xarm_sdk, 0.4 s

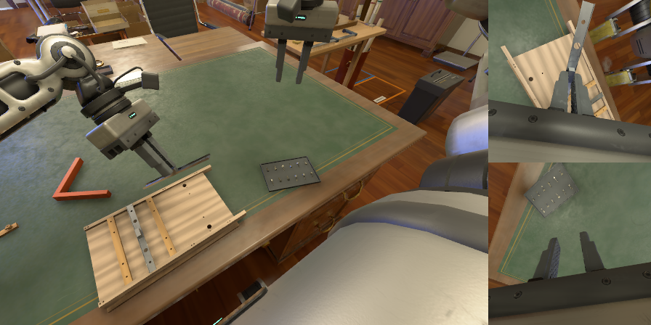R 390 -344 258, 1 0 -100, 71 71 1, 30. L 389 -53 159, -50 -28 -82, -76 61 25, 7. Base. Head -34 50. Camera 104 -43 462, 54 -36 -77, -55 -83 0
right.set_servo_cartesian([389.8, -344.4, 258.4, 179.7, 0.3, 135.0])
right.set_gripper_position(231)
left.set_servo_cartesian([388.6, -53.3, 158.7, 163.1, -30.7, -119.9])
left.set_gripper_position(51)
base.move(0.0, 0.0, 0.0)
head.move(-33.7, 50.0)

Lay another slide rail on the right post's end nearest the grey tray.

right.set_servo_cartesian([389.9, -344.5, 258.3, 179.7, 0.3, 135.0])
left.set_servo_cartesian([380.7, -71.4, 146.1, 171.5, -24.3, -138.4])
left.set_gripper_position(0)
base.move(-0.1, 0.0, 0.0)
